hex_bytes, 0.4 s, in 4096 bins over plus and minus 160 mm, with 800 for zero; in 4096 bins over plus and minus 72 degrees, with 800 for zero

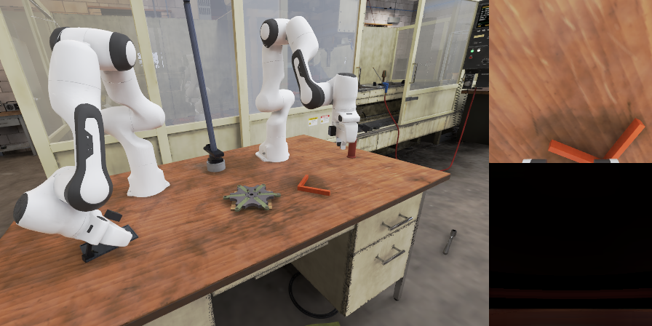R -423 454 629, 41 71 57, -81 0 59, 8. L 394 302 957, 0 100 0, -3 0 -100, 30. Camera 473, -2 35 94, 100 6 0

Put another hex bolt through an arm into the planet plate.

5A972E7B082B8236F1FE88008008008008008009E8
